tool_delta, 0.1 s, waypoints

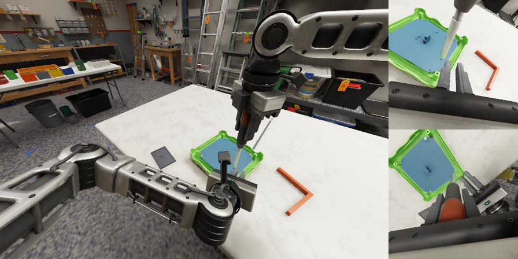R 134 218 272, 1 100 0, 31 0 -95, 35. L 140 358 232, 51 48 71, 85 -15 -51, 11. Base. Head -6 38. Camera 483, 0 62 79, 100 0 0

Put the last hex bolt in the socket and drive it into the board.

R490494514500500496466 L499483500504485492500 B500500500 E496500
